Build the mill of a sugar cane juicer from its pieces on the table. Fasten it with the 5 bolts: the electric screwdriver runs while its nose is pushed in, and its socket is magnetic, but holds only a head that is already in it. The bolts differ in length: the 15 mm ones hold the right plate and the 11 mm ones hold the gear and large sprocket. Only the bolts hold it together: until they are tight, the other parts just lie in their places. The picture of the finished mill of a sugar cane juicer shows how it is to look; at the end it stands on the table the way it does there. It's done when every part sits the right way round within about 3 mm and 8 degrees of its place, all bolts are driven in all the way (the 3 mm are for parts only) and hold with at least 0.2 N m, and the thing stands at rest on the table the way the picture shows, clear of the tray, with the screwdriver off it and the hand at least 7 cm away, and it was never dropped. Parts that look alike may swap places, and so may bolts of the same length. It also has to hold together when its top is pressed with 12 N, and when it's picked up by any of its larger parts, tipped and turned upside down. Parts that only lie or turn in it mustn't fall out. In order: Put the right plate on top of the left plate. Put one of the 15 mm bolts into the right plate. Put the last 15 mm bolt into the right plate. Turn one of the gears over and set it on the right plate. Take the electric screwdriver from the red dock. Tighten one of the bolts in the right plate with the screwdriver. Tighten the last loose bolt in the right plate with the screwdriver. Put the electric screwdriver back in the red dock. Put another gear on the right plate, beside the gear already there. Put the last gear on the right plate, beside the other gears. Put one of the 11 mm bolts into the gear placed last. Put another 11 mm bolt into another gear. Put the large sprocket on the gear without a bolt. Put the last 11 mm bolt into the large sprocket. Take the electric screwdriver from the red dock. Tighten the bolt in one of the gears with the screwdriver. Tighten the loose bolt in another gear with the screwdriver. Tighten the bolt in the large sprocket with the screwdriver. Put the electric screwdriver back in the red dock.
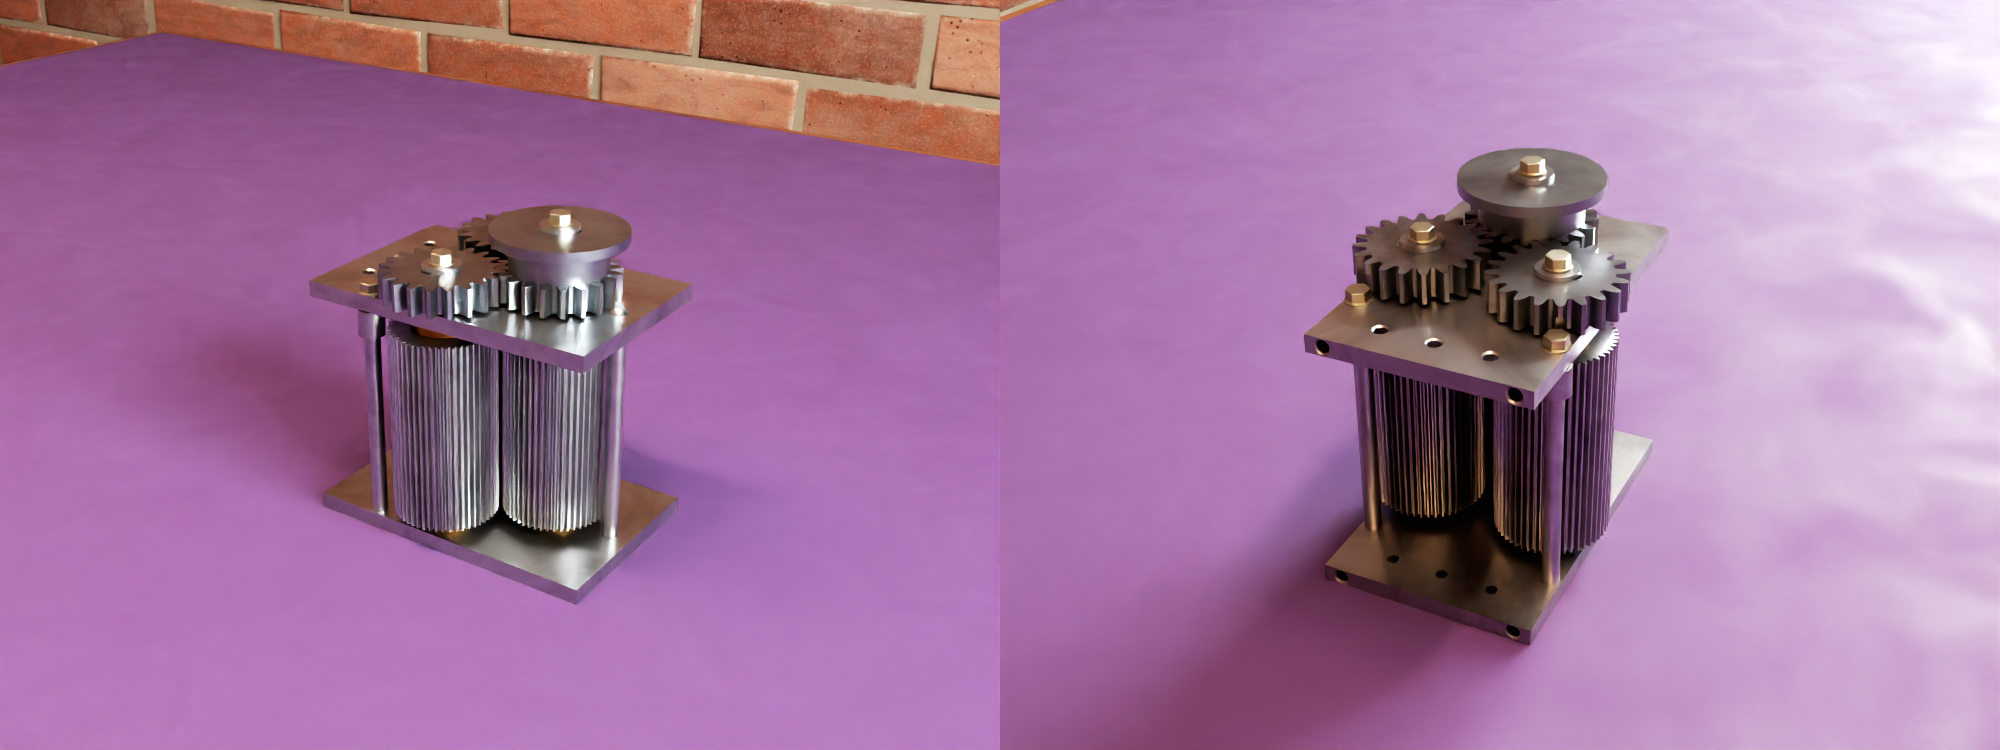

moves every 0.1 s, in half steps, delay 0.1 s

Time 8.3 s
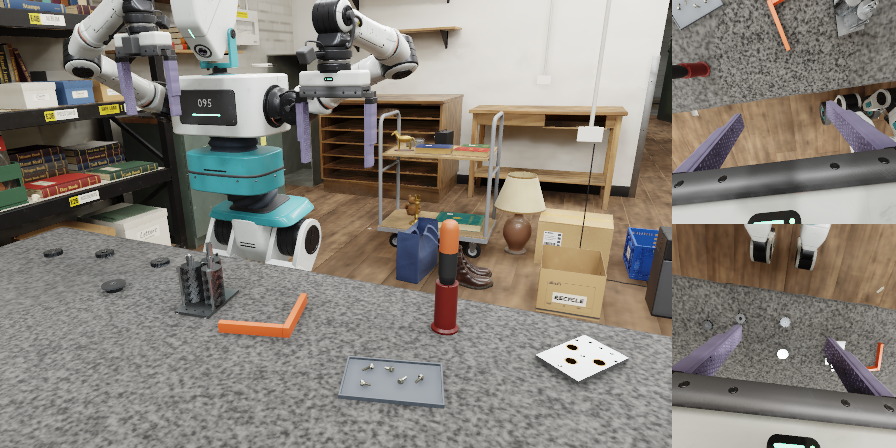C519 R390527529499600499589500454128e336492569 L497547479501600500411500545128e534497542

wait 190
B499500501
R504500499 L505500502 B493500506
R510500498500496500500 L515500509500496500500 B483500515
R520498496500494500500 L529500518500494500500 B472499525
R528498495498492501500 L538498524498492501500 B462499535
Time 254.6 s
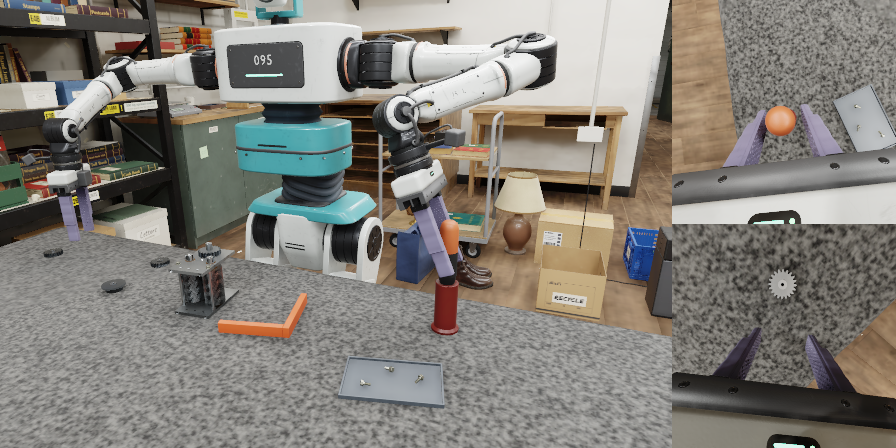C519 R330603539501600500498500600069e345503606 L545583431534593483454501411052e586502474

hold
hold
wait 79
R493502499500502500503 L494500502
R476506495500512500500 L478494511
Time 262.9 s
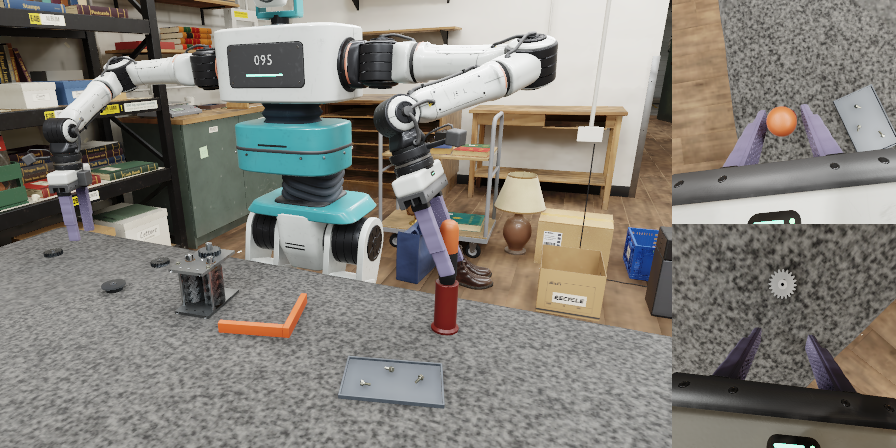C519 R330603538501600500498500600069e345503606 L545583431534593483454500411052e586502475

R455512490500524500493 L460488518
R432518487500536500500 L441482526501500502500
R425522485500540500487 L426478526505500507503
R435524488500534500500 L415476515509502516500
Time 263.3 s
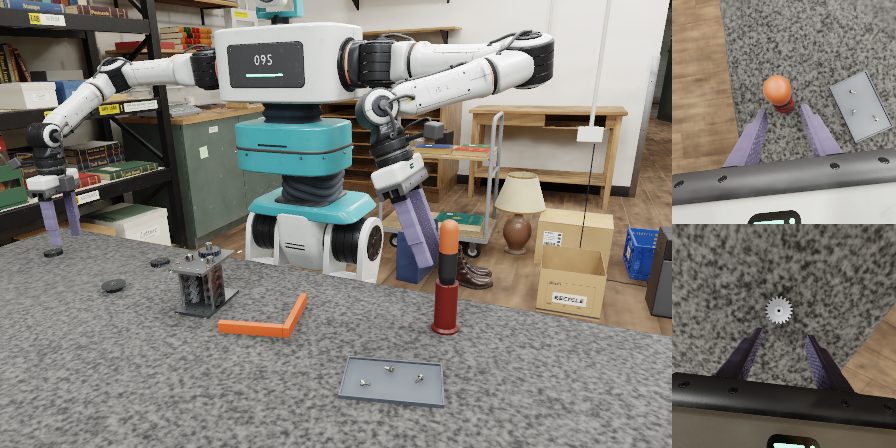C519 R318606536501600499519500598059e343504601 L535580436533593484454500411052e583501470

R453524491500524500500 L411472499514504524506
R477528496501514502500 L413472481518504534500
R492526501 L422472471519504536500
R498514501 L440478475516502530500
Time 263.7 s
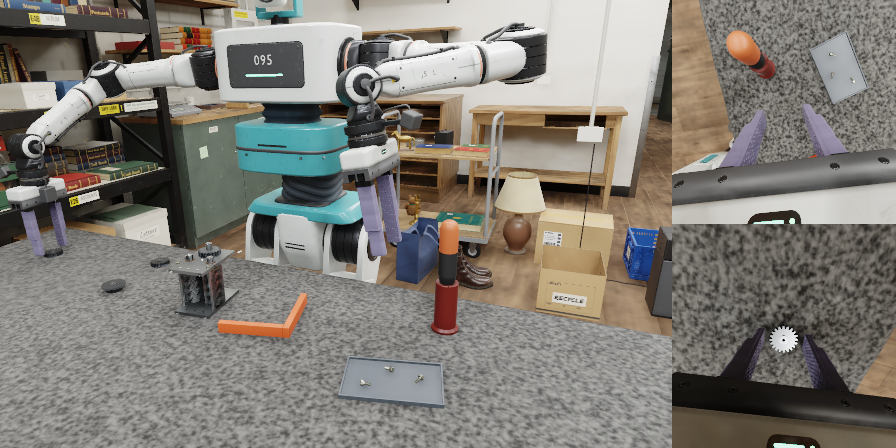C519 R310612534501600500534500594059e340506593 L516574435513599494452501412058e577499463

R500504500500500500471 L458486482512502523500
L479494491
L495498498500500504505
hold
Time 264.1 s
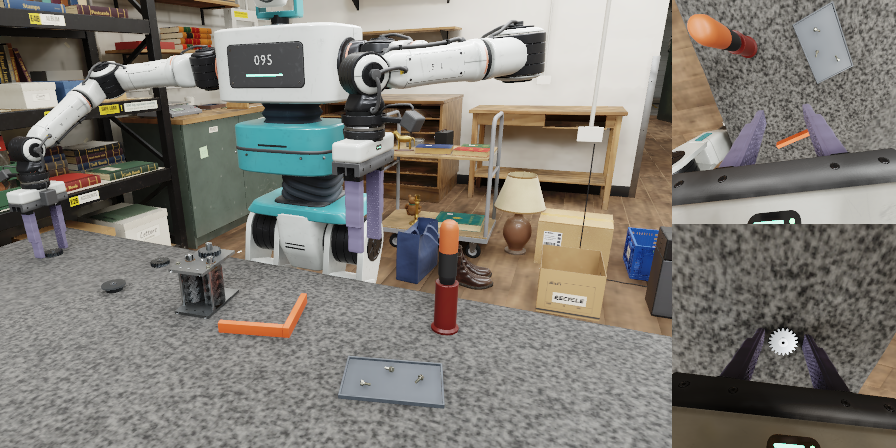C519 R310613534501600500534500594059e340506592 L508571432500600501451501413058e575498462

hold
hold
L500500500500500500505
L500500500500500500505
L500500500500500500505
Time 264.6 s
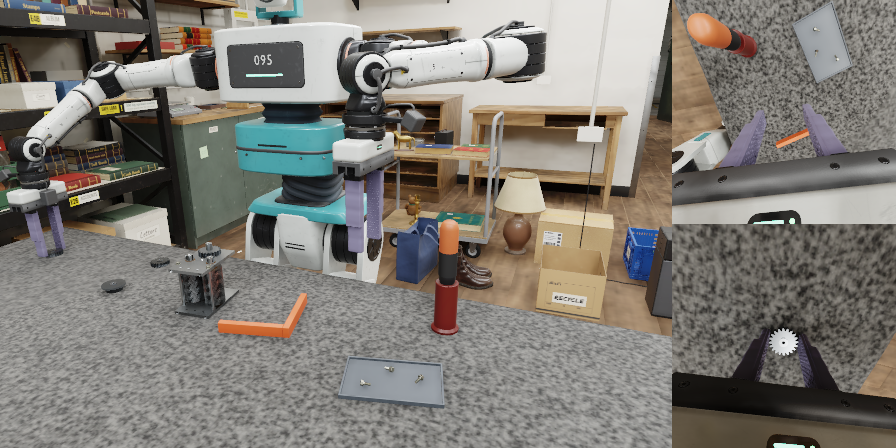C519 R310613535501600500534500594043e340506593 L508571432500600500451500413058e576498462

L500500500500500500497
hold
hold
L500500500500500500507
hold
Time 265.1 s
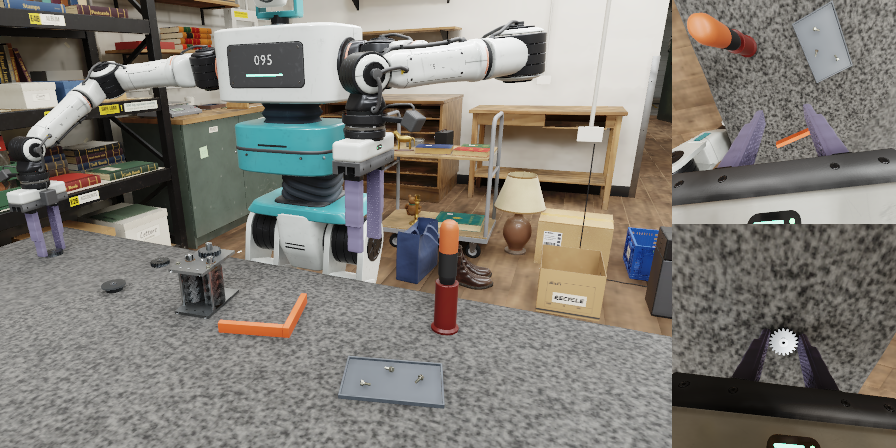C519 R310613534501600500534500594043e340506593 L508571432500600500451500413060e576498462

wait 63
L500500500500500500505
R500486500 L484498504504508505500e497492497
R501468497 L461494511508518514507
R513458490496496495500 L433488516510528526500
R527460482493492488500 L413484520513536538504
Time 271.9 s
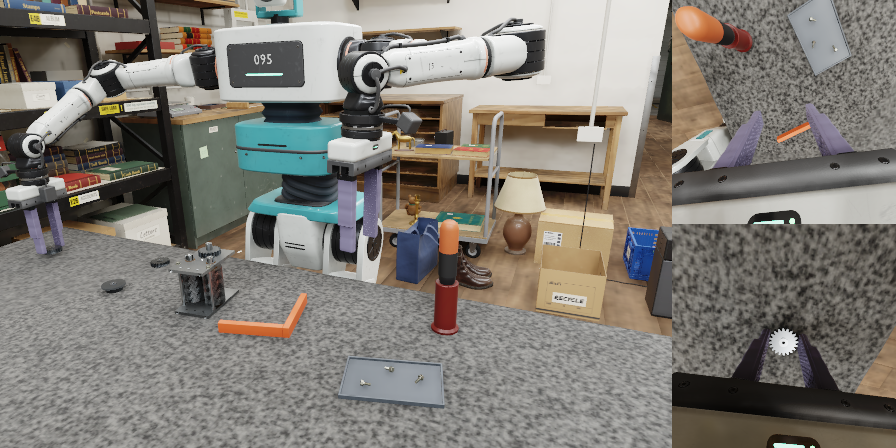C519 R310610534501600500534500594043e340505594 L504571433495600504445500416067e575497462

R548464470490488480500 L401482521512542545500
R568466460485484474500 L398480520509544548505
R579462451482480471500 L400480519505542550500
R584460447479478470500 L402478520502540553504e485510489
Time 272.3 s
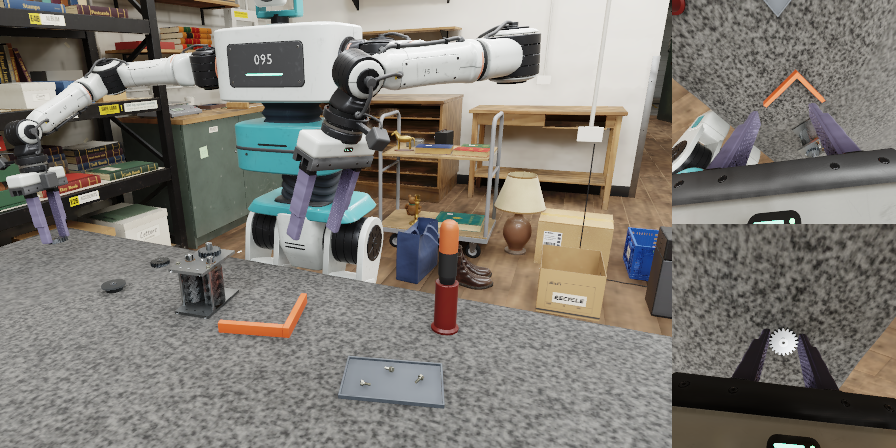C519 R320601528515599492526504596043e341504596 L484567437468593518424486436076e572499459

R585460444476480469500 L403474522500538554500
R585462444474480467500 L399472522496534555505
R586460446473480470500 L397474522493532557500
R584458447473482470500 L399472522491530558504
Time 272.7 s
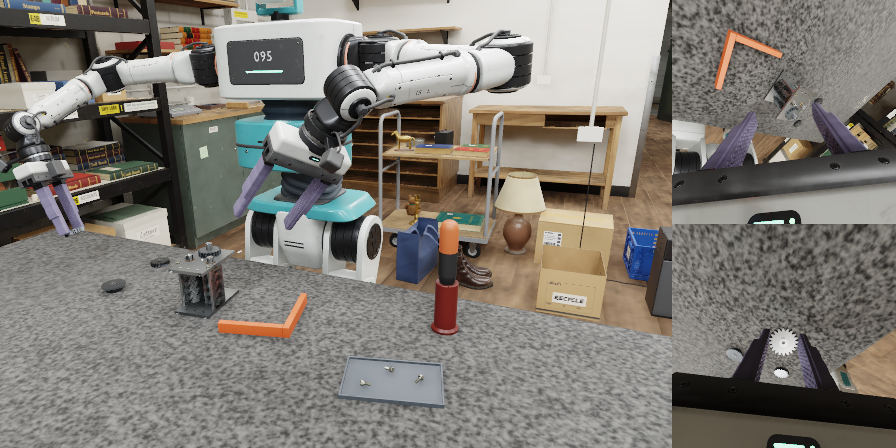C519 R339592516539590480512516598043e341503595 L462562442441574532421455459085e567503455

R584456447471482471500 L401472523489528558500e465544482
R582454447471482471500 L399472523487524559505
R580452448469484472500 L400472525484520561500
R582452445467486472500e495502478 L404470524482516563504e451592501
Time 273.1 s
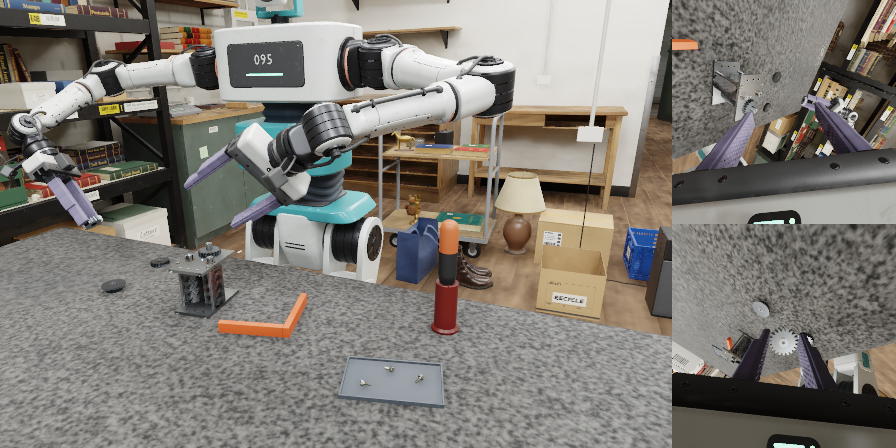C519 R358582504560574469504535593043e340506593 L439557446422547542441422480094e558513451

R583454445467488472500 L409472520484512561500e441614513
R581452444466488475500 L414472517483508559500e431622526
R580454448466488475500 L430476513485504549500e434602533
R580452453465490473500 L450482509489500537500
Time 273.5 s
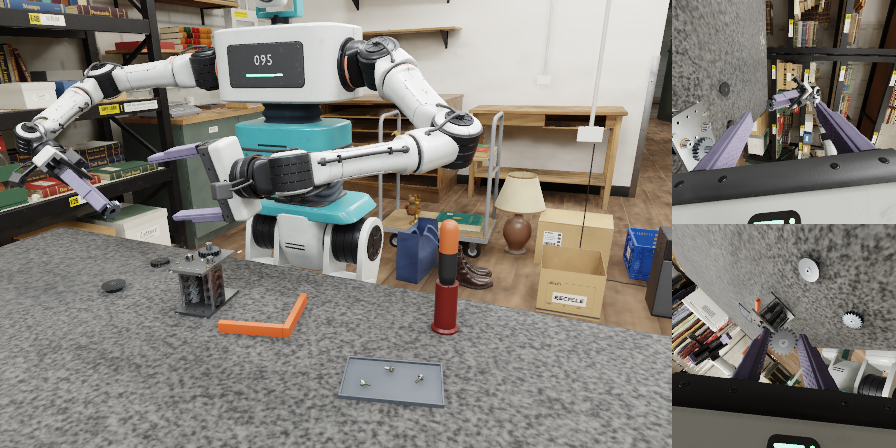C519 R376571492577551461504557582043e339507587 L418550451413514547482402495098e545536453

R578452453464492474500 L472490505494498522500e467542520
R576452448464494476500 L488498503499498509505
R574452448464496476500 L498500501
R571454452465498477500
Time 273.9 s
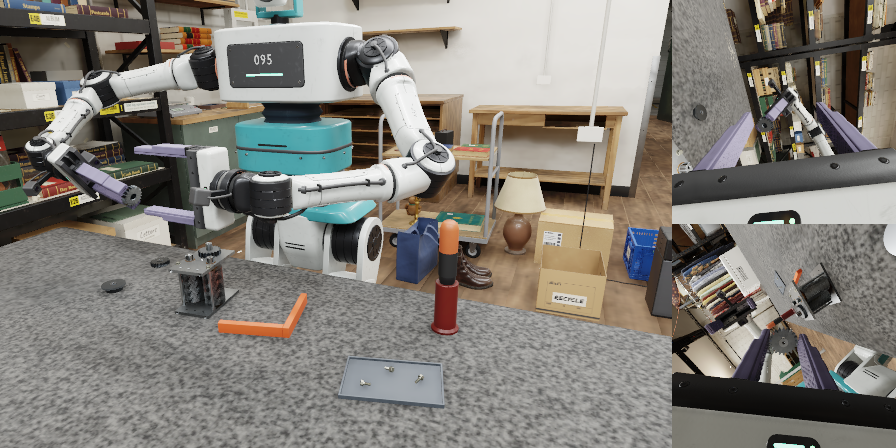C519 R393560481587524456512575565043e339513580 L411547452411500546500400500098e537546458

R558462462471500482500 L500500500499500498500
R543470472480500487500 L500500500499500498505
R524482484488500492500 L500500500500500500497
R509494494
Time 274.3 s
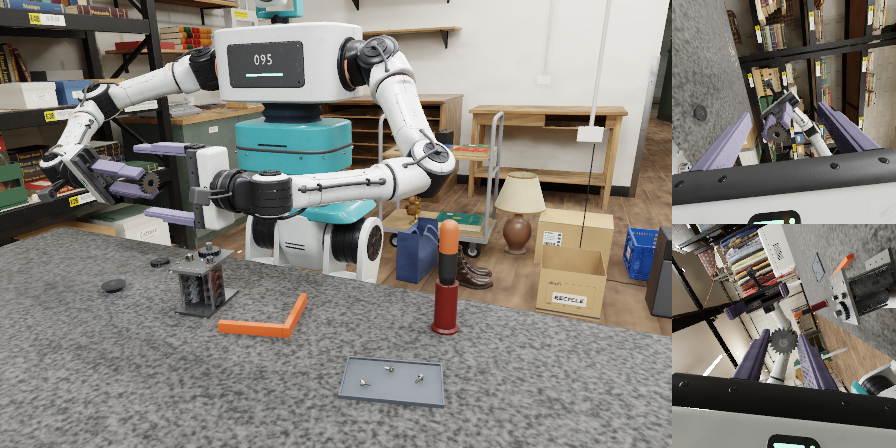C519 R406551473589502455523585547043e340520573 L411547452411501546500400500103e537546458

hold
hold
hold
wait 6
L490500506
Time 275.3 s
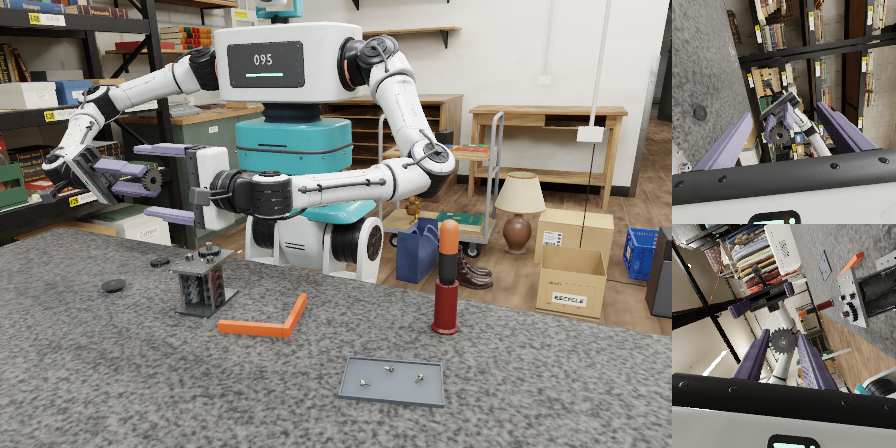C519 R407550472589500455524586546043e341521572 L411548452411500546500400500100e537546458

L471500514
L453500523
L444498527
L439498531
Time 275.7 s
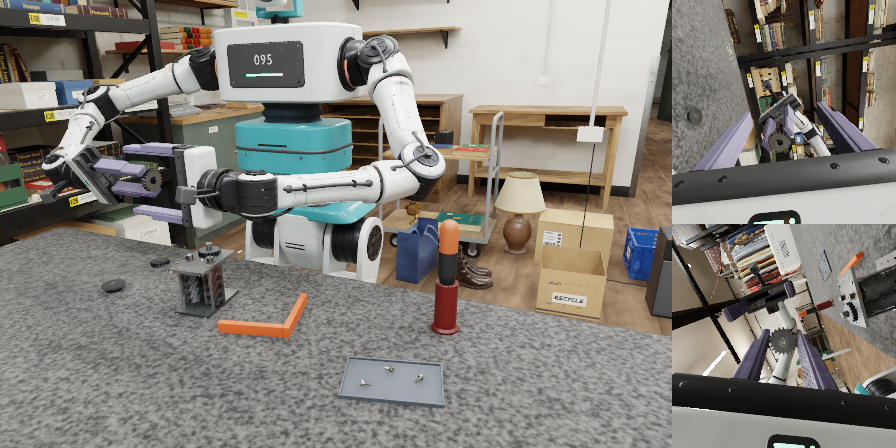C519 R407550472589500455524586546043e341521572 L404548456411500546500400500100e533547458

L437498532
L435500533e449500497
L435500533
L437498532
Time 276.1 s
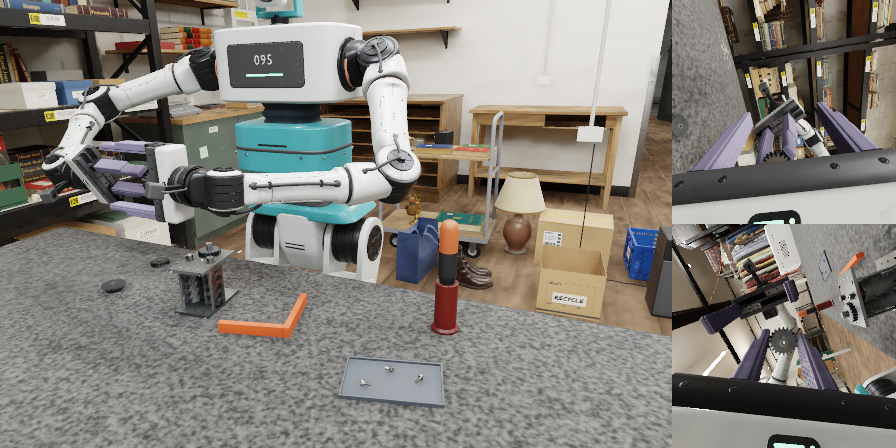C519 R407551472589500455524586546043e341521572 L390547463411500546500400500100e522548458

L437500532
L444500527
L455500522
L473500513500500500500
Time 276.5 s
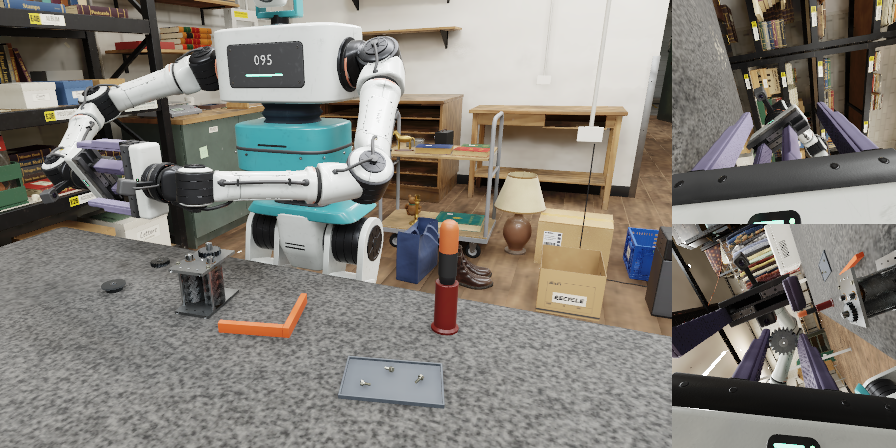C519 R407550472589500455524586546043e341521572 L377547470411500546500400500100e510549459

L490500506
hold
hold
hold
hold
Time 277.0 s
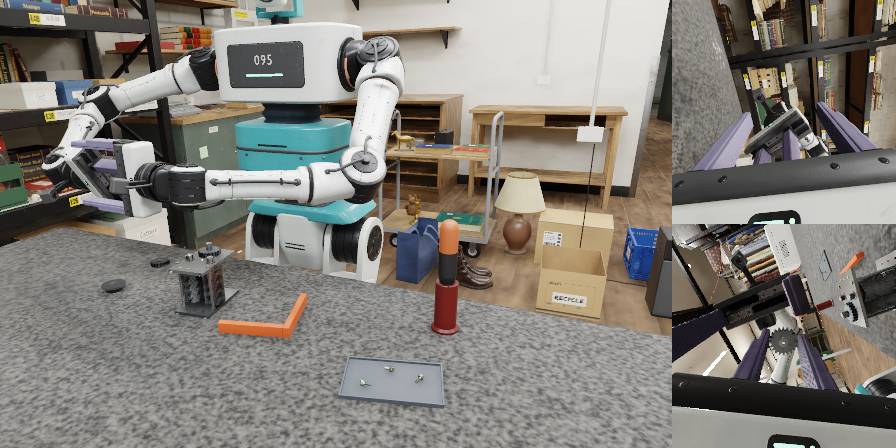C519 R407550472589500455524586546043e341521572 L374547471411500546500400500100e507549460

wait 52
R498500501 L502500499
R484500509 L516500491
R464500517 L536500481e534496488
R450500525498500501500 L561500469
R445502529496500506500 L577498462
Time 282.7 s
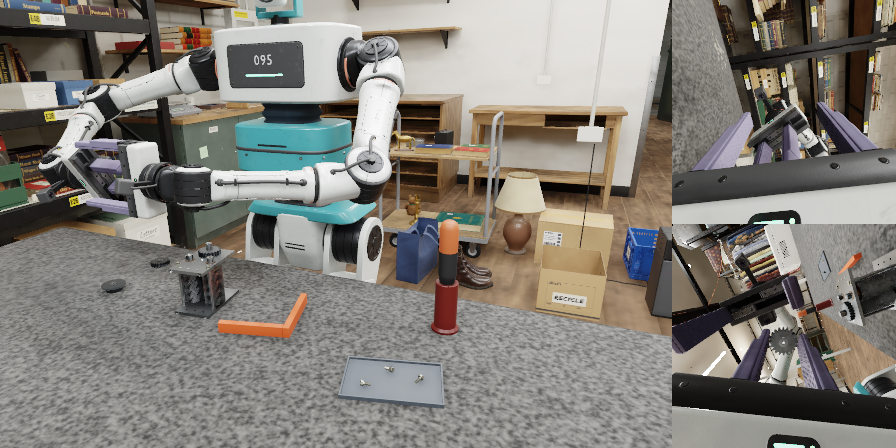C519 R403551474589500455524586546043e340521574 L378547469411500546500400500100e510548459

R470508516492498518500 L583498460
R502514499486498534500 L580500459
R526520485480494547500 L576502463499502498500e560486493
R535524479478492552500 L570502470495502493497
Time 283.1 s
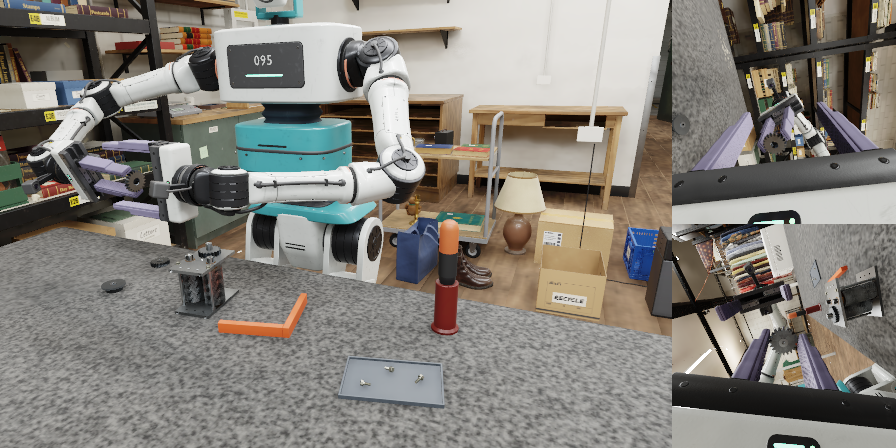C519 R397552477589509455511591540043e340518578 L395547460411500546500400500100e525548458

R539524480477488555500e494472479 L566506476492500486507
R542524481478486557500 L567508479490500480490
R544522480479482556500 L579508481486502471500
R541522479481478555500 L589508481481502464489
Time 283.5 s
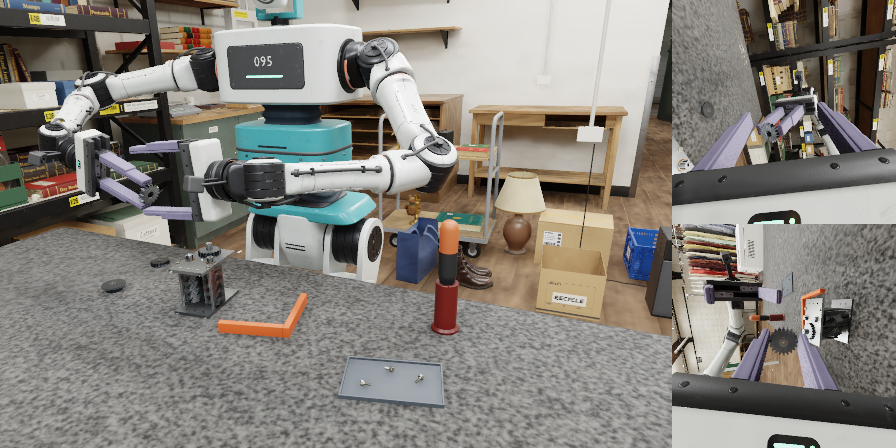C519 R406559473583538459469592523043e339512574 L411548454412512546490401506099e539542455

R539522480481474555500 L598512480480502461500
R538520482483472554500 L599512479479500459487e563420496
R538522482486468551500 L599512477479500459500
R537522481488466550500 L601512478480502461495
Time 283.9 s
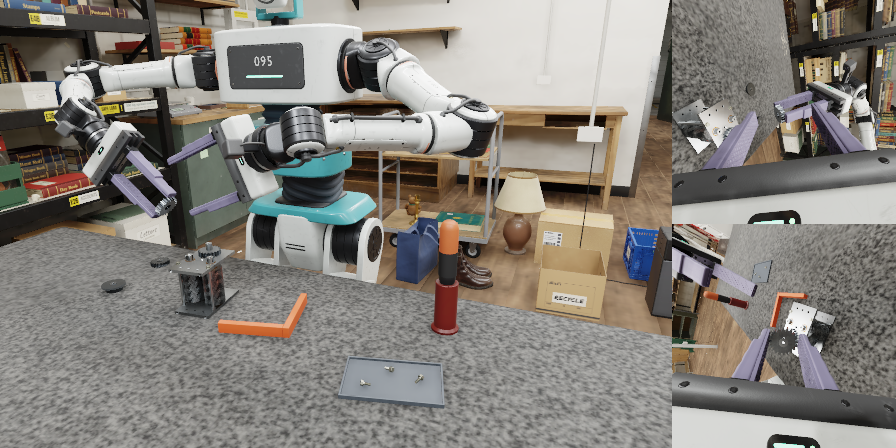C519 R415564469568565466431573501043e339504561 L432551449420543542462410520084e555525452

R535522479491464551500 L602512476480502461500
R536520481492462551500 L604506475479502459496
R536520483495460547500 L604504475481502458500
R534518484498456544500 L604502475481502458495e523458510
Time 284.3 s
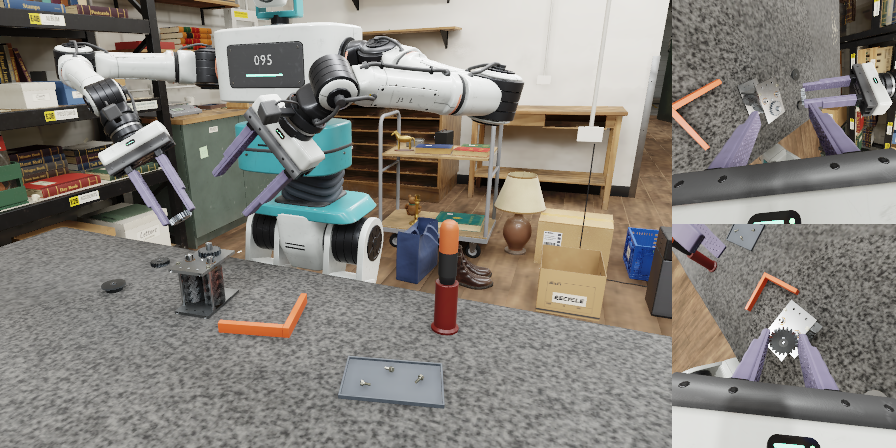C519 R423570465547585477412541475043e346495540 L455552444437571532438429533075e564514455

R534518484503454544500 L604502473479502459500
R535516486505454543500 L604502473479500459496
R535516486505456539500 L604504475479500459500
R530514484508458536500 L604504473479502459496
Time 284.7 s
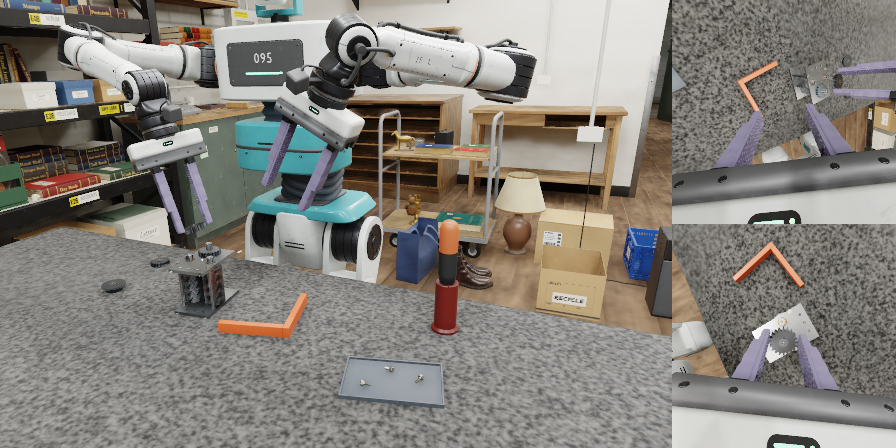C519 R430575462521597490418513445043e363487519 L478553438462590519420457542066e570506458

R525522488509464529500 L602502474482502460500
R520530490508474520500 L597500474482502462500
R511538496504486511500 L578500479485502469500
R504538499 L554502489491500478500
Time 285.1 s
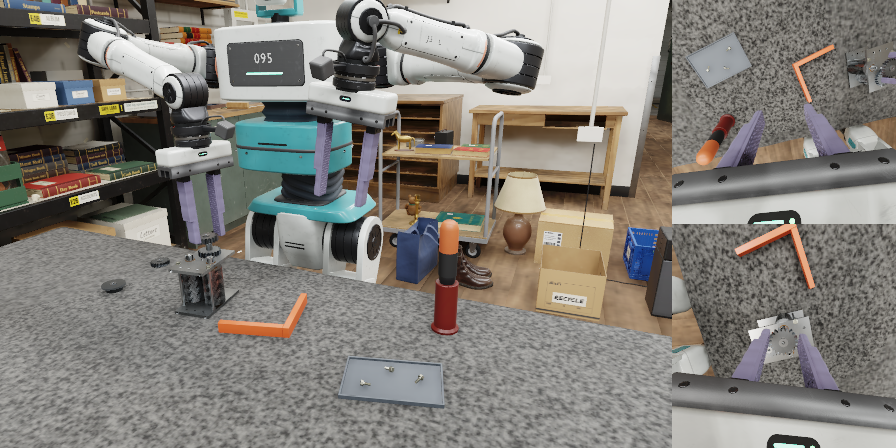C519 R435579460501600500434500425043e380488507 L501553432490599505412489546062e573503460

R502524499 L528500495495500487500
R502508499499500498500 L507500497498502494503
R500500500 L500500500
hold
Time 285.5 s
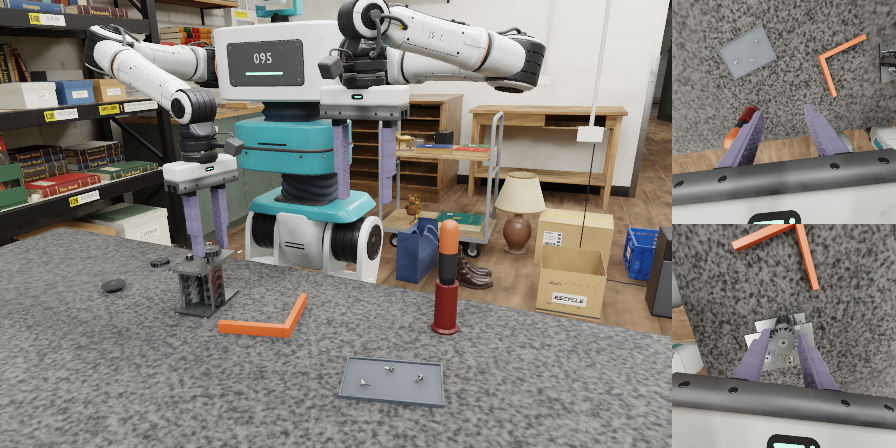C519 R435585459499600500436500423043e382491505 L508553430501600500412501547062e574502461

hold
L500500500500500500503
L500500500500500500495
hold
hold
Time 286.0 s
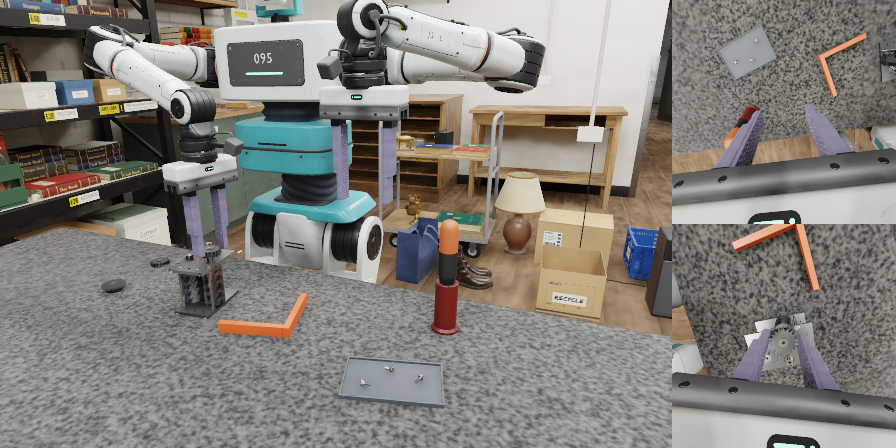C519 R435585459499600500436500423043e382491505 L508553430501600500412501547065e574502461

L500500500500500500505
hold
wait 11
R501502497494500500500
R500502496488500496500
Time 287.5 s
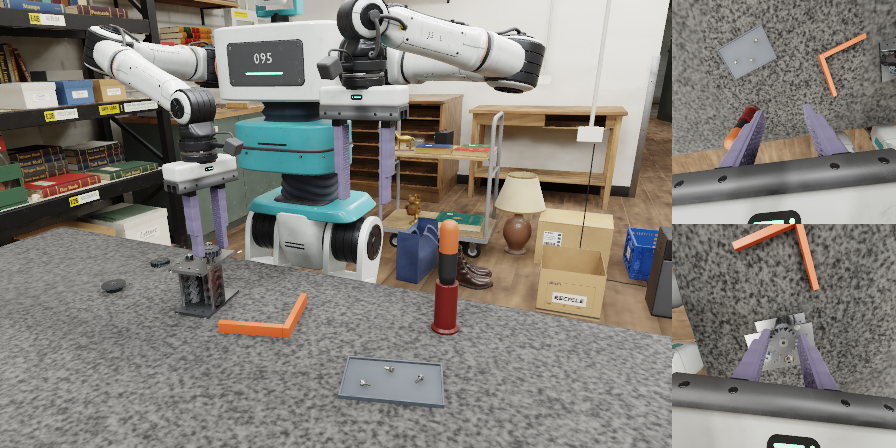C519 R435585459499600500436500423043e382491505 L508553430501600500412501547060e574502461

R501504497485500495500
R500504500488500496500
R502504499493500499500
R500502500497500499500
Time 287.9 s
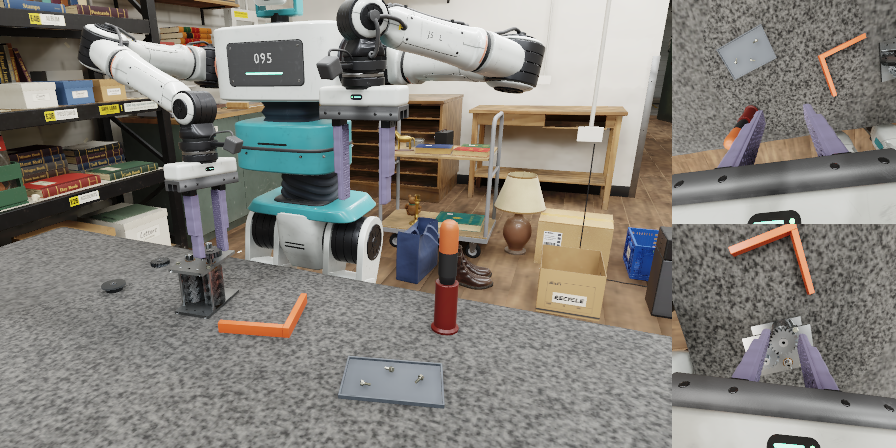C519 R435586459502600491436494424043e378490507 L508553430501600500412501547060e574502461

hold
R499502503
R499502503
R499502503503500501500
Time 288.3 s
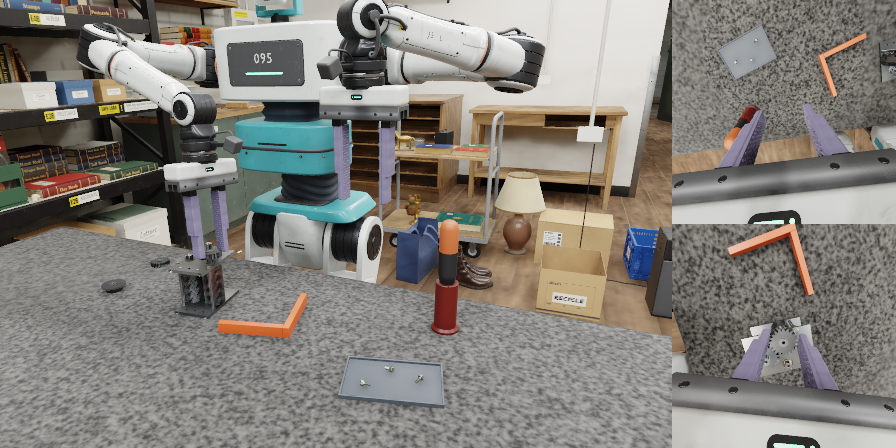C519 R435586459502599490436493424043e378490507 L508553430501600500412501547060e574502461

hold
R500500500504502500500
R502500499504502500500
R502502499505500502500
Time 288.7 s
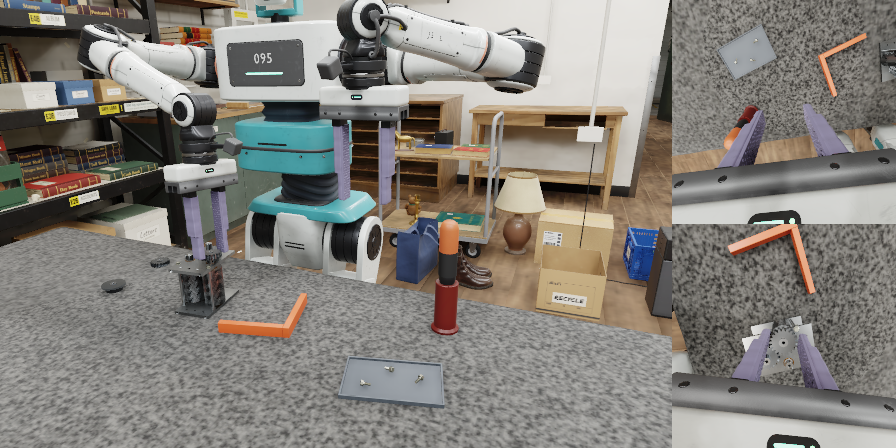C519 R435587459502600492435495424043e378490507 L508553430501600500412501547060e574502461

R502502499505500502500
R501502497507500501500
R502504499507500501500
R500506500507500501500
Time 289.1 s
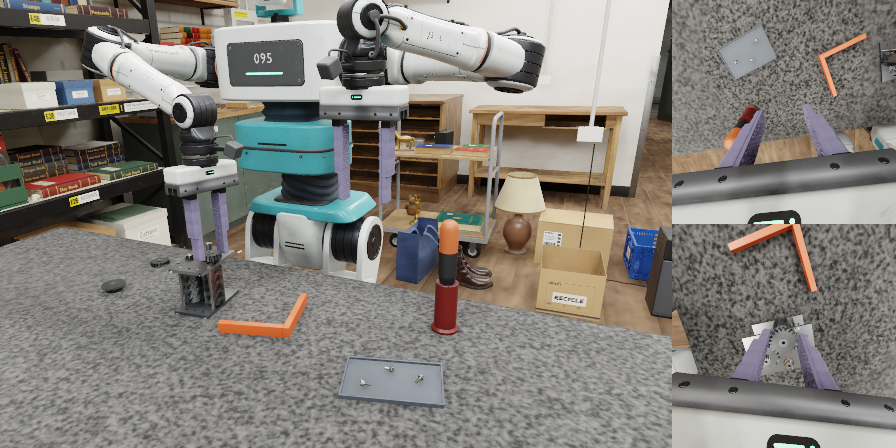C519 R435587459500600497435497424043e381491506 L508553430501600500412501547060e574502461

R500508500
R500508500503500501500
R500506500
R500504500
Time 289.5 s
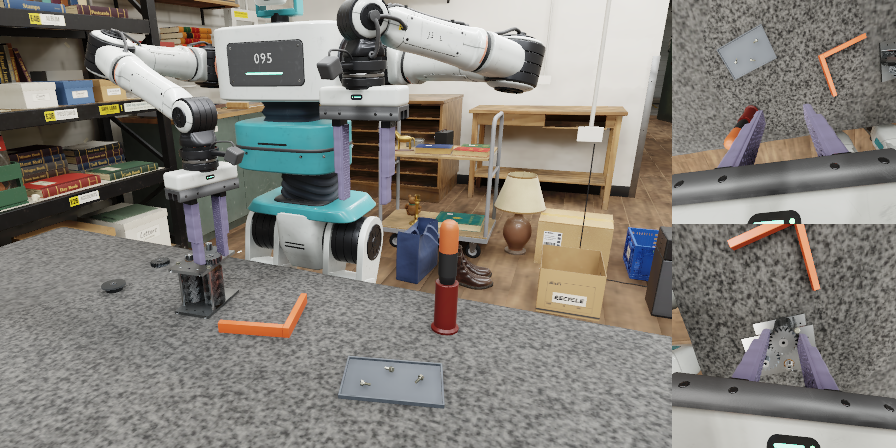C519 R435589459499600501435500424043e383493504 L508553430501600500412501547060e574502461

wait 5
R500502500500500500514
R500502500500500500508
hold
hold
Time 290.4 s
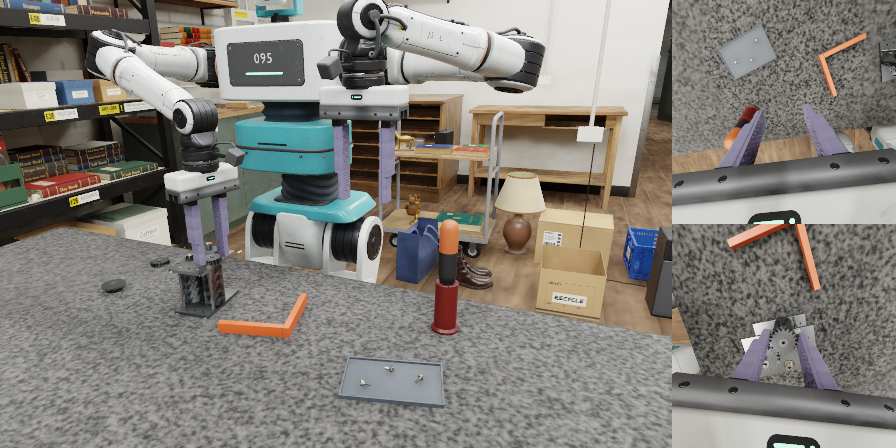C519 R435589459499600501435499424051e383493504 L508553430501600500412501547060e574502461

R500502500
hold
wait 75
R500498500
R501482502
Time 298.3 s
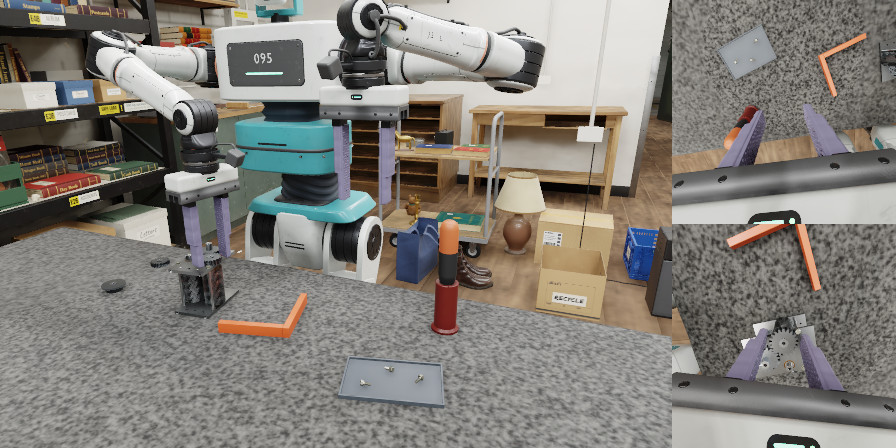C519 R435590459499600501435499424051e383493504 L508553430501600500412501547060e574502461

R499462503500500500504
R489454509500496500500
R475454519500492500512
R457466532500488500500
